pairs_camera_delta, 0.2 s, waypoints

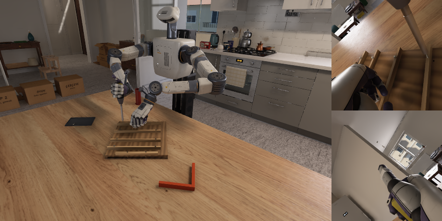R -202 -110 950, 61 16 -78, -79 -1 -62, 0, tips 67 94 80, 21 41 81, 5 40 80, -11 39 78, -29 45 75. L -139 88 1025, -1 90 43, 71 -29 64, 4, tips 18 -33 106, 18 -61 108, 6 -44 74, -10 -40 66, -21 -39 59. Base. Camera 564, 1 -90 -43

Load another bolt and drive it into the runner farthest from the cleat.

R: position x=+0 y=+3 z=+1 rotation rx=+0.2 ry=-0.1 rz=+0.2 thumb thumb_x=-1 thumb_y=+0 thumb_z=+1 index index_x=+0 index_y=-1 index_z=-5 middle middle_x=+0 middle_y=+1 middle_z=-5 ring ring_x=-1 ring_y=+0 ring_z=-6 little little_x=+0 little_y=+0 little_z=-2 | L: position x=+0 y=+0 z=+0 grip=-1 thumb thumb_x=+0 thumb_y=+0 thumb_z=+0 index index_x=+0 index_y=-1 index_z=+0 middle middle_x=+0 middle_y=+0 middle_z=+0 ring ring_x=+0 ring_y=+0 ring_z=+0 little little_x=+0 little_y=+0 little_z=-1 | base forward=+0 left=+0 turn_left=+0.0
